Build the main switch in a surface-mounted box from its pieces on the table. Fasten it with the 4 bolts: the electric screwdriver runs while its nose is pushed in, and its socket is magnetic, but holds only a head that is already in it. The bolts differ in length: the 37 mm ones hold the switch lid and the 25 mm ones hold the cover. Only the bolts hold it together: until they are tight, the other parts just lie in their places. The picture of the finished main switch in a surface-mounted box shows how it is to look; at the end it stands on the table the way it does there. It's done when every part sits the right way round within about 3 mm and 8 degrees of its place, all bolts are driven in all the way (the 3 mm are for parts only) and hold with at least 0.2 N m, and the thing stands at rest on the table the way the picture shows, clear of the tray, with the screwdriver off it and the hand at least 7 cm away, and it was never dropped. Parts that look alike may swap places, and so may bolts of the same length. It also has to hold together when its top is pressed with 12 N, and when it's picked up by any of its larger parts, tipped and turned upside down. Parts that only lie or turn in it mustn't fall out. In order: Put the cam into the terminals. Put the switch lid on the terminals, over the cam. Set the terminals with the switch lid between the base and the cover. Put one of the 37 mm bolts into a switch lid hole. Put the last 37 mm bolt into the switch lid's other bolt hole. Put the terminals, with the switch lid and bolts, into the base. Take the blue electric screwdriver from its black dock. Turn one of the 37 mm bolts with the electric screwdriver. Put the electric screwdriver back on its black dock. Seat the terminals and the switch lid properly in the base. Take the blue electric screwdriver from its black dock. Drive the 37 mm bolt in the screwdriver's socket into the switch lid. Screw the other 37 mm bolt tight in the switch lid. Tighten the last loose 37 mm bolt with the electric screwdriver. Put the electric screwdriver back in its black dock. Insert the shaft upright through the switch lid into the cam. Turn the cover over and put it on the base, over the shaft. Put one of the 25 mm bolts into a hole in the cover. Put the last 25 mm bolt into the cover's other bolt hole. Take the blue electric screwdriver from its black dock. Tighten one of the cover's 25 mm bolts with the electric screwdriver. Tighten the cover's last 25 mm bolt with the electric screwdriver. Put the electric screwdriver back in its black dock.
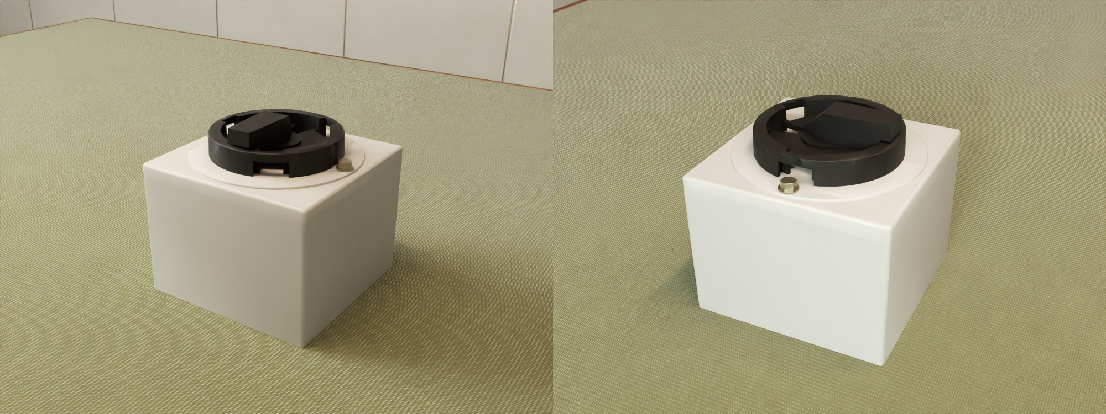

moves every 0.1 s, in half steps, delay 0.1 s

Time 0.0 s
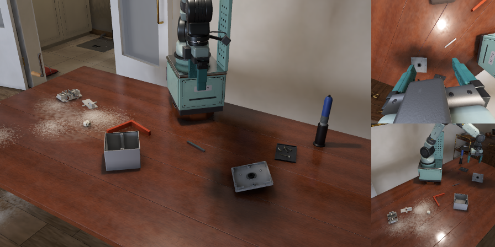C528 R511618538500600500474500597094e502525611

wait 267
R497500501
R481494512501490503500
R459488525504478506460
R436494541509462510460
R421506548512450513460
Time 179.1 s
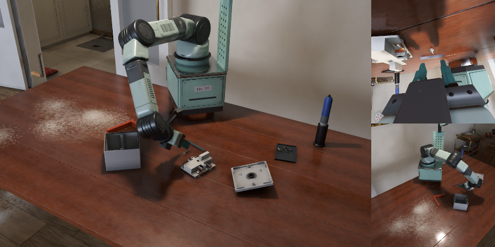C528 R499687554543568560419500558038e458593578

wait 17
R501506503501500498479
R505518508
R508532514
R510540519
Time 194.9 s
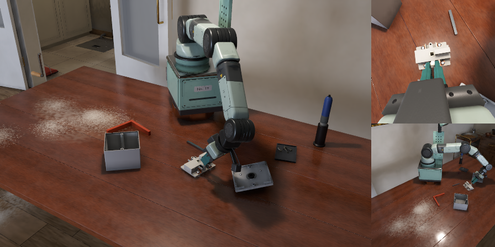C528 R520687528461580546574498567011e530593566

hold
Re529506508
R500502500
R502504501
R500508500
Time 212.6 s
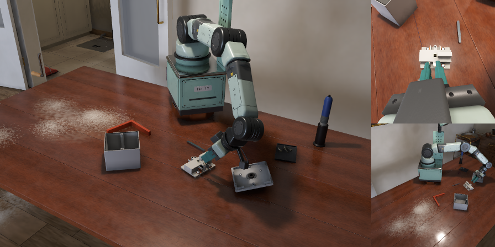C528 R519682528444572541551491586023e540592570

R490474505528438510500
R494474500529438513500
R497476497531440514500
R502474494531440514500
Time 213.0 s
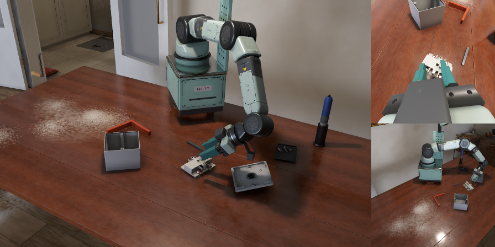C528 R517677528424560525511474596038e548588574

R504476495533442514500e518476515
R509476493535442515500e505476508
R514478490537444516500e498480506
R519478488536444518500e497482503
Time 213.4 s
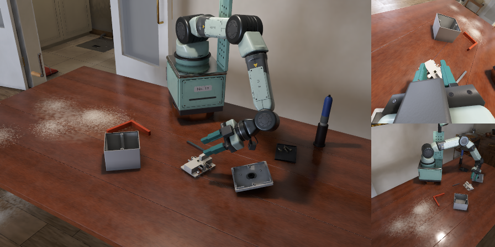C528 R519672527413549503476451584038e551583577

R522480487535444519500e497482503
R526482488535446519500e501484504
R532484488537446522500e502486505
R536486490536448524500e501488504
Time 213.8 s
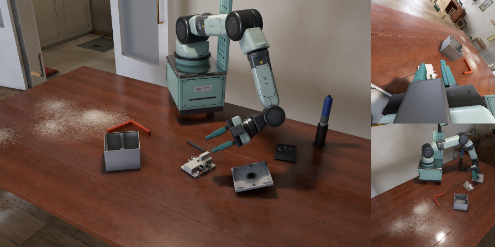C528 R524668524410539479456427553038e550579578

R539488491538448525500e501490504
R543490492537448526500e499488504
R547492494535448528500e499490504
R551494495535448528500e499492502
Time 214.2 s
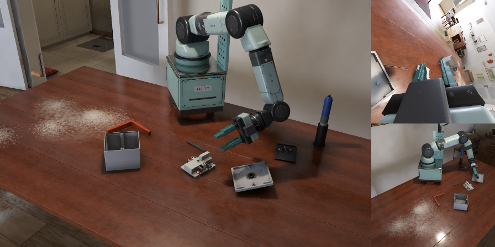C528 R532666522417532455458410513038e550577578

R554496498534448529500e499492502
R556498504533448531500e502492505
R557502508533450533500e504492506
R560504511533450533500e501494503
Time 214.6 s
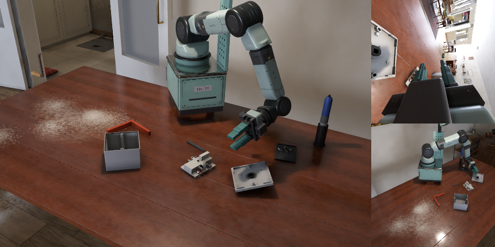C528 R544665522431530434480404478038e551575579

R563506515530448534500e497496501
R563508519529448536500e498496499
R564512523527448536500e500498500
R564514528527448537500e500500500
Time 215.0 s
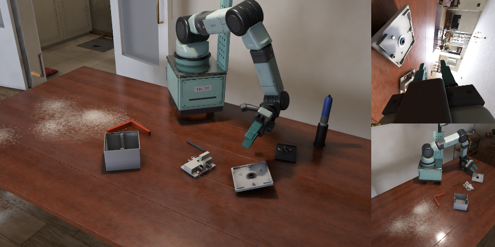C528 R555666525448531420512410458038e550575579

R565516532525448537500e500502500
R567518539524448539500e500502500
R564520545522446538500e500504500
R562522551520446539500e502504501
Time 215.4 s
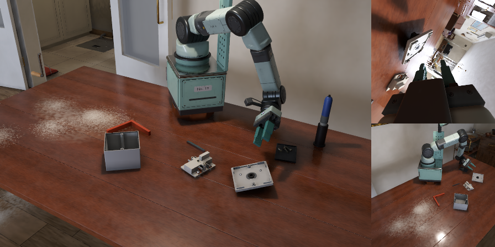C528 R571670533474537411556430455038e551575579

R559522554518446538500e503504499
R557524559516446538500e503504499
R554526567516444538500e503506499
R552528572513444539500e504508499
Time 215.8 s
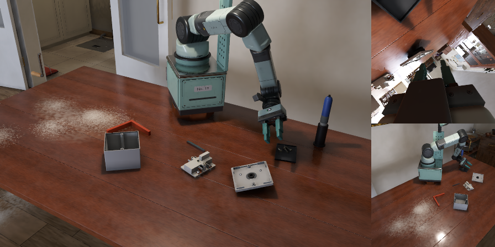C528 R581674543496543410583452473038e551575579

R546528577512444538500e504510499
R543532580512442536500e500514494
R539532580510444536500e496516492
R534532583508444535500e500516494
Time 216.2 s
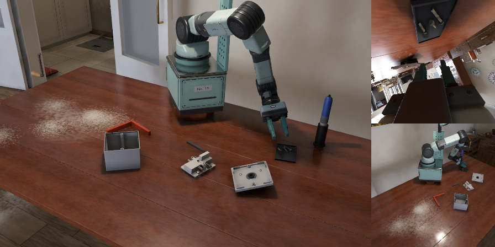C528 R593681560520555419598481512038e552579579

R528526574506450530500e504510499
R522520557507462522500e503506499
R514512537505476515500e499506497
R505506515
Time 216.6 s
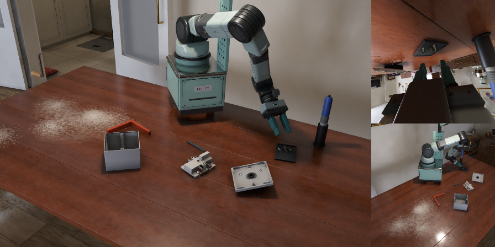C528 R598686575533564431591499542038e552580578

hold
R500500500
hold
R500500500500498500500
hold
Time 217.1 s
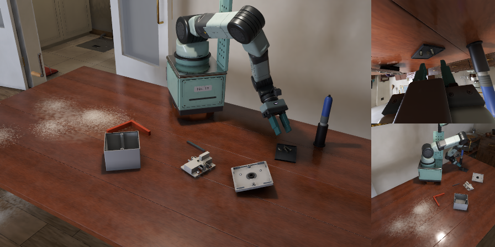C528 R599686576533565432590500544038e552581578

R500500500500500500500
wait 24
R501502498500500500473
R503514491
R508530484
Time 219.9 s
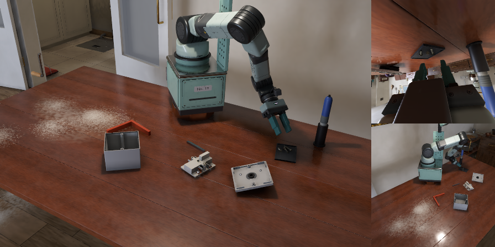C528 R599686575534565432590500544038e552581578

R509540480498500499500
R512540479
R510530484
R506522489
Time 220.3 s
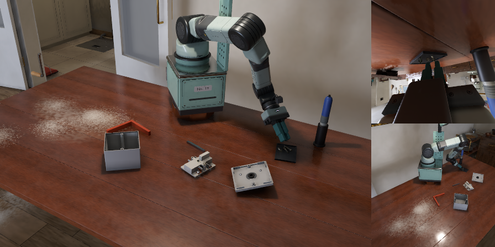C528 R601693572534564431590500544011e554587577

hold
R501504498
hold
hold
hold
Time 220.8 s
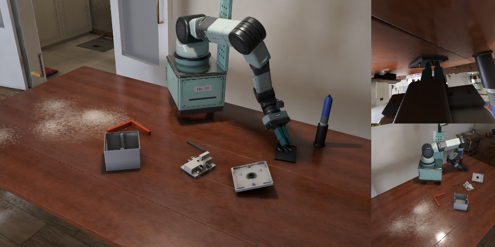C528 R601696570534564431590500544011e554590577

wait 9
R500502500
R501504498
R501506498
R501506498
R500500500
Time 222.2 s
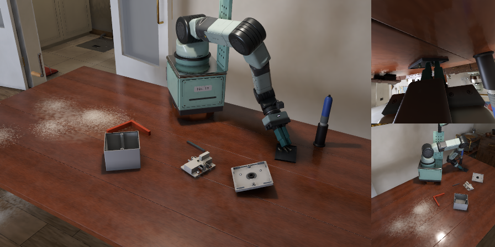C528 R601697570534564431590500544011e554590577

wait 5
R500500500500500500489
hold
hold
hold
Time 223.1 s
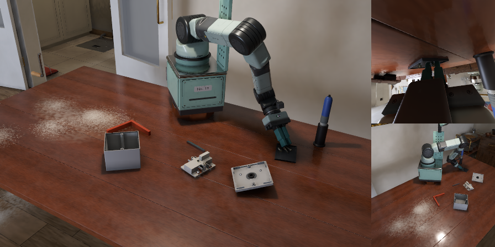C528 R601697570534564431590500544005e554590577

hold
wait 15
R499498502
R496484501502502501500
R489468500504504499500
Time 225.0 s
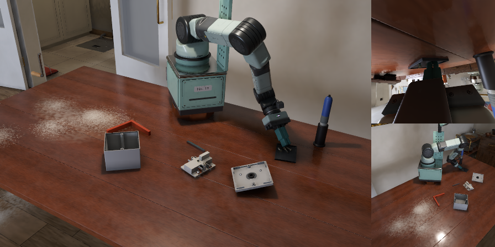C528 R601696570534564431590500544004e554589577

R474466497512512496500
R456470497521524495500
R438476494532536495500
R426482494536546494500
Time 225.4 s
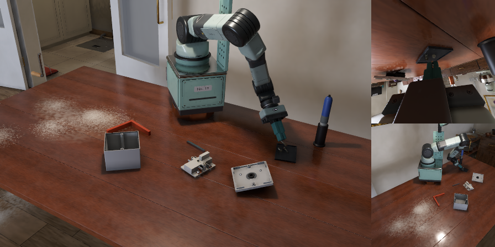C528 R593689569525573436596492528004e544580574

R417488493536550494500
R408490494536554496500
R404492495532556499500
R400494495532560501500
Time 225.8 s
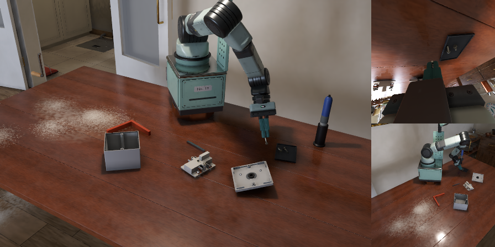C528 R574687568506587450598486488004e528572571

R397496496528560504500
R397498496523560506500e432482499
R393498495520562509500
R396500494517560513500
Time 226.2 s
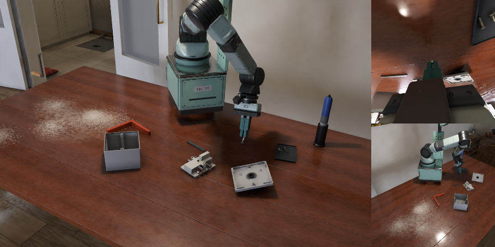C528 R553686568485594468584495446004e513567571

R393500495513562516500
R397502496510560519500
R399502497507560522500
R398504499504560525500e466512494
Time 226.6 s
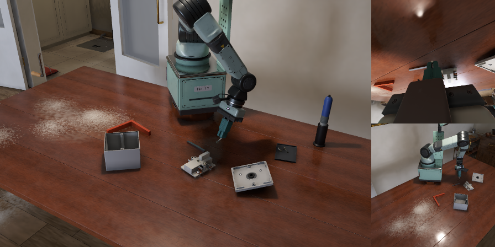C528 R533686567466593485556507418004e506566571

R402506500499558525500
R404508501496558528500
R406510500495556532500
R413512500494552534500
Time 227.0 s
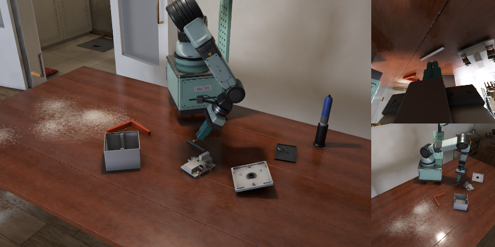C528 R513688567447584504514513402004e500569570

R419516500489550536500
R425520500487546536500
R436526500488538532500
R451528501491526524500
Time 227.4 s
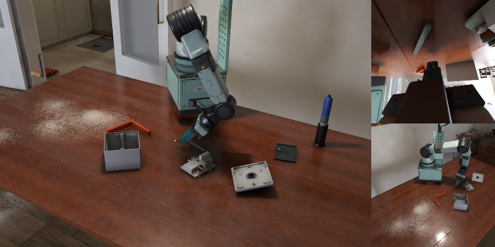C528 R495692568430568521474504403004e500579566

R472526500495514513500
R489522500
R496516499
R500510500500500500514
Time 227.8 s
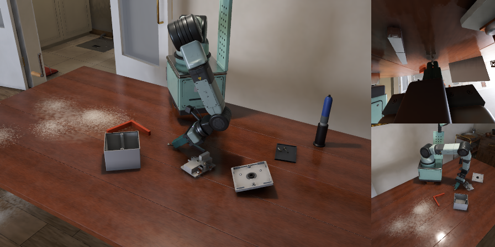C528 R491697568428565525468500405004e501585565

R500506500500500500511
hold
hold
hold
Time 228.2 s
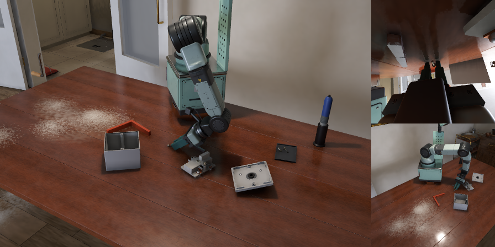C528 R491698568428565525468500405015e501586565

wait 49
R505490498e496496501
R515472495
R517460494498500495500
R512460496495500485500
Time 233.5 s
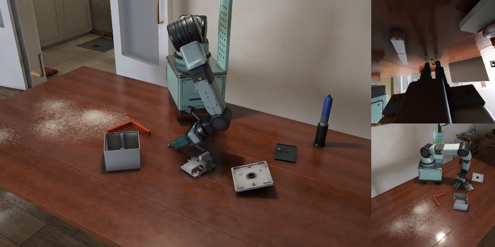C528 R492695567428565525468500405015e501584565

R500466500491500473500
R490474503485500458500
R483480505483500447523
R478484507482500440500
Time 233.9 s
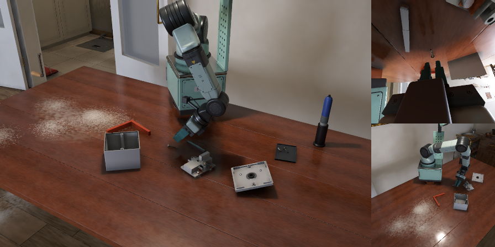C528 R492688567445581518468499405015e486566574

R474486507480500437500
R472490507480502439500e369456595
R471492509480502439500
R471496511480500437500
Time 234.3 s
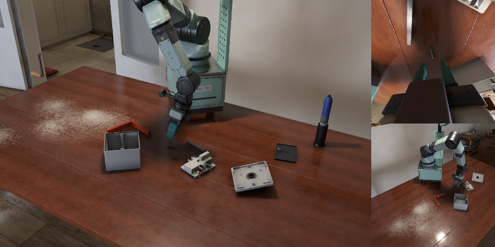C528 R487685569484599505467500405038e460556593

R473498509480498437500
R476504508482500440500
R481508506481502446500
R490510505485500458500
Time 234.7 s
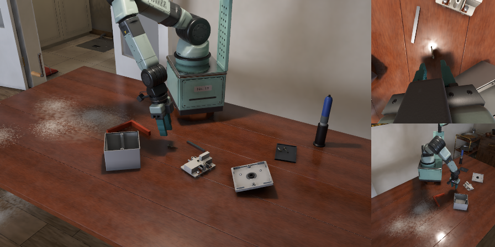C528 R482685571527596491468501405038e432567619

R495510502489500472500
R500506500495500485500
hold
R500500500
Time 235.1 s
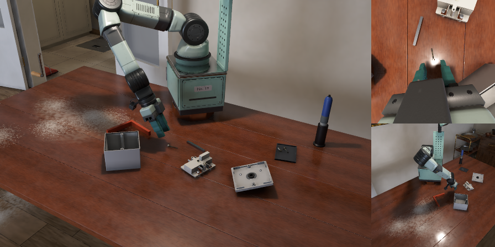C528 R481686571543589485468500405038e423578629

hold
hold
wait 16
R503506499498500493479
R505514498494500481500
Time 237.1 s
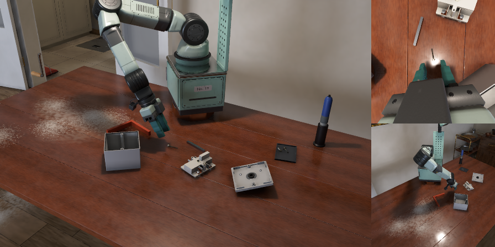C528 R481686571544589485468500405038e423578629

R509522499490500469500
R510526497488500464500
R512528496485500458500
R512526496485500458500
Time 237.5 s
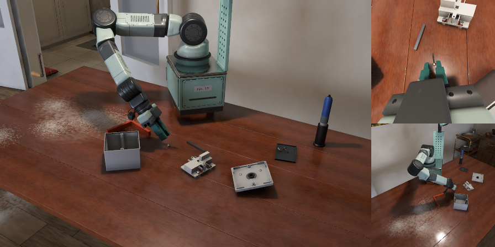C528 R483692570565573479468500405017e416606646

R510524497488502464500
R510520497492500480500
R510516497496500492500
R507512498
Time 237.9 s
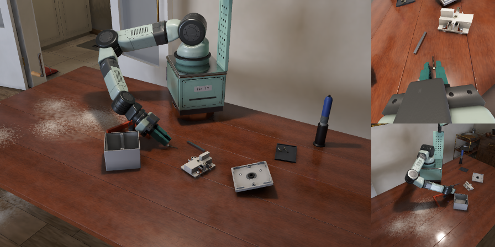C528 R485696570576559474468500405017e417625654

R503508499
hold
hold
R500500500
R500500500501500498500
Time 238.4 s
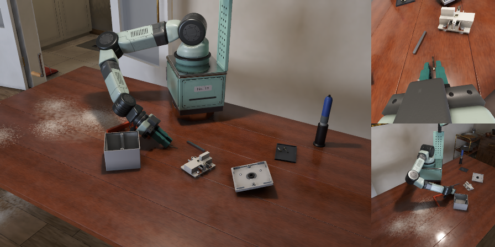C528 R486697570576559474468500405017e418625654

hold
R500500500500500500500
hold
hold
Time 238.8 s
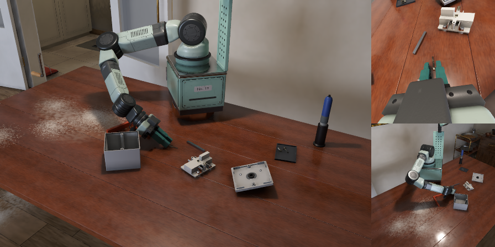C528 R486697570577559474468500405017e418626654

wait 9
R503502499
R505504498
R506504496
R506504496
R505504498
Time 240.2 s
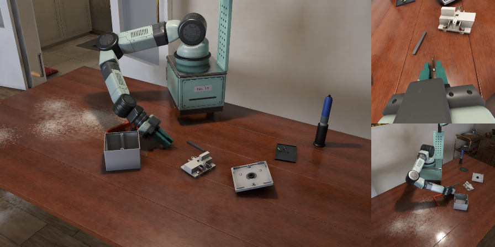C528 R487698569577559474468500405017e418626653

R507506498
R500500500
hold
hold
hold
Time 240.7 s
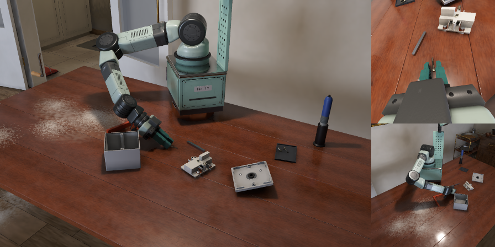C528 R487698569577559474468500405017e418626653

hold
hold
R500500500500500500483
hold
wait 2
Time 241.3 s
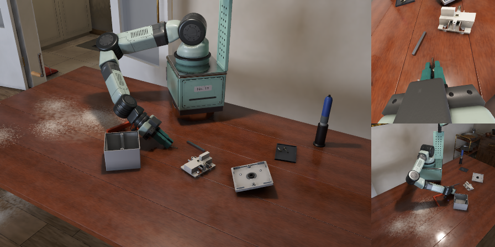C528 R487698569577559474468500405011e418626653

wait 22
R500492500503502499500
R502474501507506498500
R503458499518514498500
R505456493534524495500
R507460488545534493500
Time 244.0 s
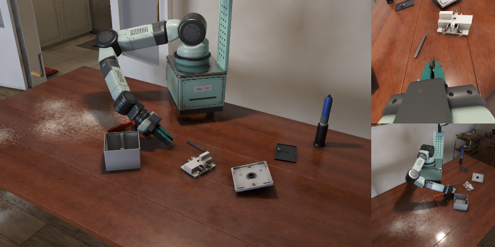C528 R487692569576560474461509408011e416617650

R511468487550540491500
R512472485552542491500
R513476483552544491500
R514478480552544491500
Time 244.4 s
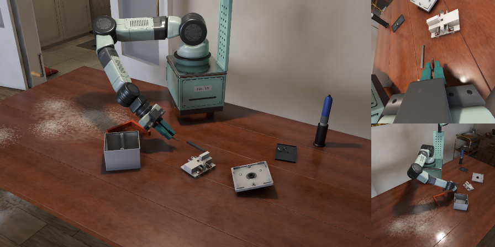C528 R489685566572565476439542432011e417600639

R516480480552544491500
R516482478550544493500
R516484478550546493500
R517486476547548494500
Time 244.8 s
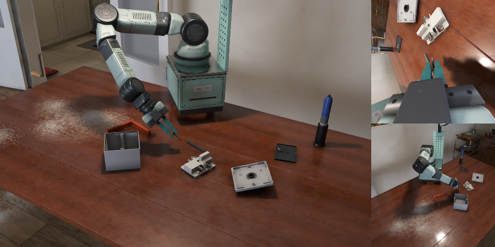C528 R492682562569569478428562469011e420589630

R518488475547548494500
R518488475547548494500
R519490473547550494500
R519492473546550496500
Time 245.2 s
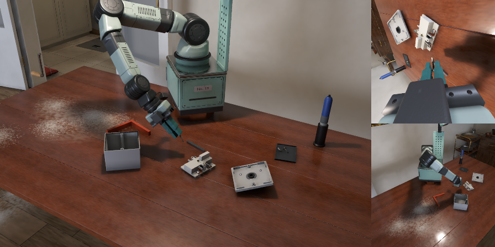C528 R496679556564574479430567524011e430576615

R520494473546552496500
R520496475544552495500
R518498475543552494500
R518498475542552496500
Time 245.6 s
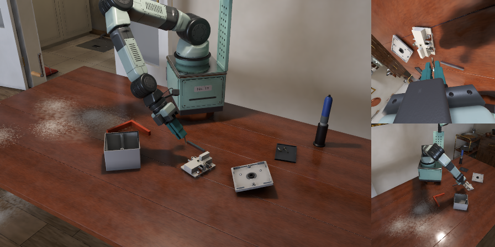C528 R500678551560578481450555567011e440568604

R518500475542554496500
R517504476542554496500
R517506476539556497500
R516510478539556497500
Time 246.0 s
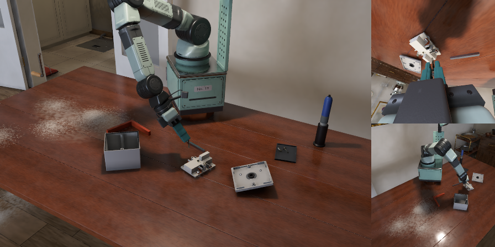C528 R503678546556581483479533592011e449563597

R513514481537554499500
R510518484532550499500
R509520488526540499500
R505518493520528499500
